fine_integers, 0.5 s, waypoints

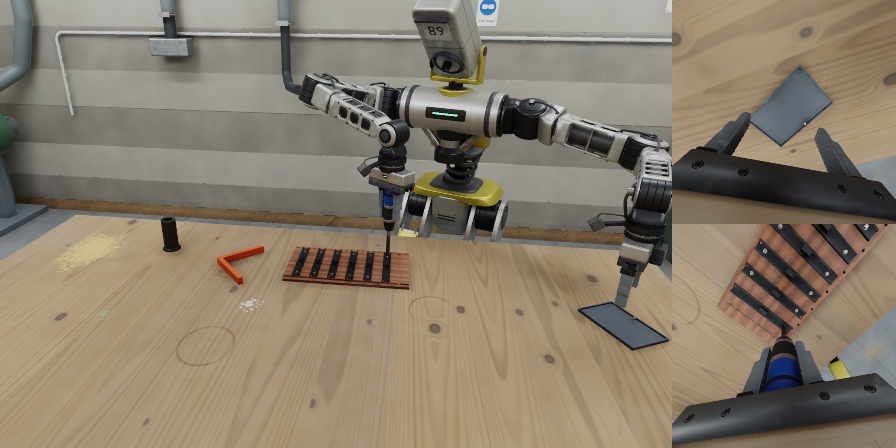R 413 -22 135, 0 0 -100, -26 -97 0, 32. L 432 525 91, 0 0 -100, -99 17 0, 90. Base. Camera 1491 454 623, -79 -46 -40, -51 86 1
41309,-2224,13490,-31110,4085,67,3174,43211,52458,9082,-20230,24022,52,9000,0,0,0

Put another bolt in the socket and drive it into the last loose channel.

41461,-2130,13607,-31104,4054,-34,2155,43165,52476,9089,-20225,24016,39,9000,-24,0,6
